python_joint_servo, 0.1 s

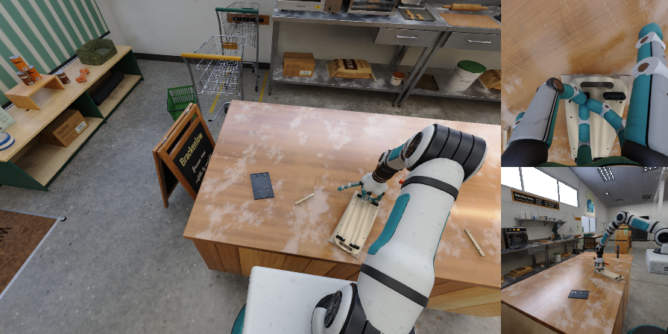R joints 24 58 85 0 37 147, 606 -241 30, 0 0 -100, -99 -14 0, 4, tips 0 -9 132, 106 -34 136, 6 8 132, -6 8 133, -105 -35 135. Torso joints 720. Base. Camera 18 196 900, 61 9 -78, 15 -99 0
arm.servo_j([0.417, 1.010, 1.483, 0.008, 0.646, 2.573])
arm.gripper.move(0.004)
arm.move_thumb(0.000, -0.009, 0.132)
arm.move_index(0.106, -0.034, 0.136)
arm.move_middle(0.006, 0.008, 0.132)
arm.move_ring(-0.006, 0.008, 0.133)
arm.move_little(-0.105, -0.035, 0.135)
torso.move(0.720)
base.move(0.000, 0.000, 0.000)

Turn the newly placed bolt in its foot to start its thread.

arm.servo_j([0.416, 0.995, 1.489, 0.008, 0.659, 2.162])
arm.gripper.move(0.008)
arm.move_thumb(0.000, -0.013, 0.132)
arm.move_index(0.106, -0.034, 0.135)
arm.move_middle(0.008, 0.011, 0.132)
arm.move_ring(-0.008, 0.010, 0.133)
arm.move_little(-0.107, -0.035, 0.134)
